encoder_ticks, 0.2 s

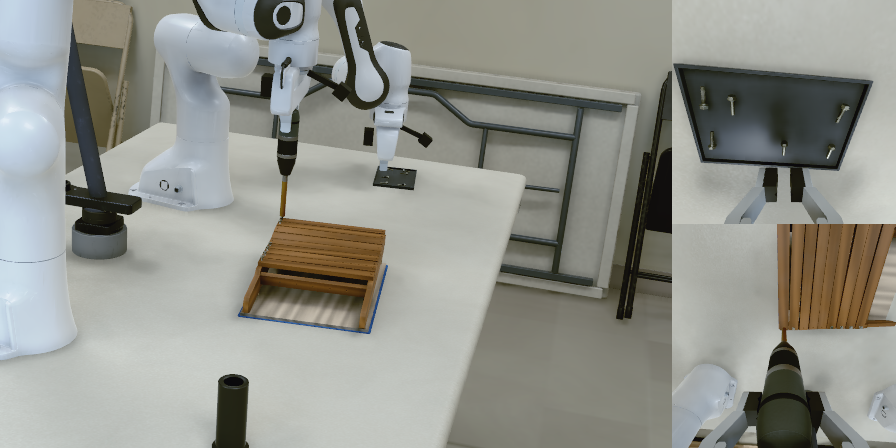R joints 29 4 33 125 -3 51 57, 315 119 262, 0 1 -100, 11 -99 -1, 37. L joints -64 24 16 141 -22 17 -197, 391 691 39, 0 0 -100, 21 -98 0, 10. Camera 830 -1692 751, -21 92 -34, 97 25 8
2376,2097,2429,3470,2015,2631,2702,37,1316,2318,2227,3656,1800,2243,-191,10

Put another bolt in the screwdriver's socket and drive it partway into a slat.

2378,2099,2429,3468,2011,2631,2706,1,1316,2318,2227,3656,1800,2243,-191,10
